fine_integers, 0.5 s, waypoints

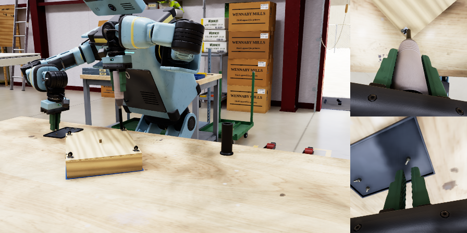R 429 -143 796, 1 -18 -98, 100 9 0, 10. L 350 176 979, 1 5 -100, -1 -100 -5, 33. Base. Camera 1254 1145 1168, -77 -60 -22, -61 79 -1
42944,-14279,79561,20216,22233,-1835,1000,35000,17556,97873,-30873,176,-192,3323,0,0,0

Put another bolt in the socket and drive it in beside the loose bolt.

42881,-14253,79515,20161,22338,-1692,1000,35010,17553,97536,-30928,192,-145,59,-1,2,2
